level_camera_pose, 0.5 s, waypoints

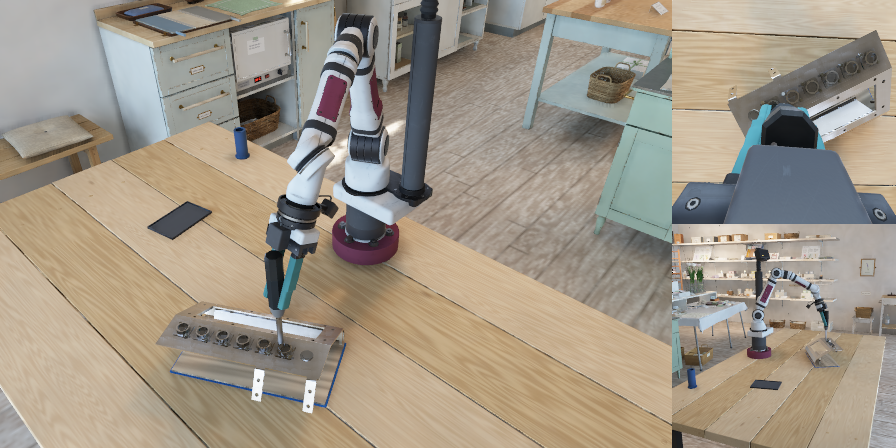R -101 622 648, -25 93 -25, -70 0 72, 28. Camera 850, 0 59 81, 100 0 0
R475656412475593475430500572028

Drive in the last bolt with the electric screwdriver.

R478650407472594482431494572000
